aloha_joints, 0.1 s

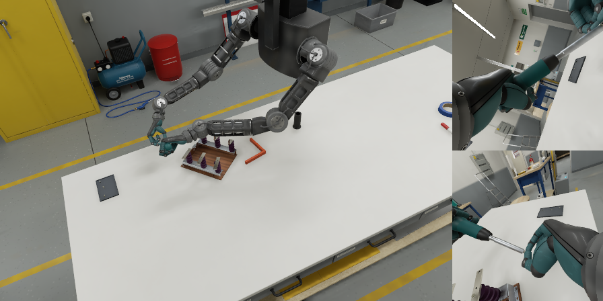R joints 36 17 -18 55 70 -50 12, 694 -162 130, -3 80 -60, 99 -7 -15, 0, tips 18 39 105, 19 52 108, 6 44 66, -10 42 59. L joints 40 -1 -45 59 -46 -33 36, 761 2 210, 75 29 -59, -63 57 -52, 0, tips 36 -63 103, 20 -36 70, 6 -34 70, -9 -32 64. Torso joints 426. Base. Camera 1078 1096 1340, -36 -60 -71, -81 59 -8
[0.698, -0.017, -0.778, 1.033, -0.802, -0.571, 0.635, 0.00, 0.036, -0.063, 0.103, 0.020, -0.036, 0.070, 0.006, -0.034, 0.070, -0.009, -0.032, 0.064, 0.621, 0.294, -0.317, 0.955, 1.220, -0.873, 0.211, 0.00, 0.018, 0.039, 0.105, 0.019, 0.052, 0.108, 0.006, 0.044, 0.066, -0.010, 0.042, 0.059, 0.426, 0.000, 0.000, 0.000]

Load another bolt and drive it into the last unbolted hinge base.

[0.699, -0.018, -0.777, 1.038, -0.788, -0.575, 0.625, 0.00, 0.035, -0.065, 0.102, 0.022, -0.044, 0.057, 0.006, -0.045, 0.059, -0.009, -0.041, 0.053, 0.621, 0.294, -0.317, 0.959, 1.219, -0.873, 0.213, 0.00, 0.018, 0.042, 0.104, 0.020, 0.050, 0.106, 0.006, 0.045, 0.066, -0.010, 0.042, 0.059, 0.426, 0.000, 0.000, 0.000]
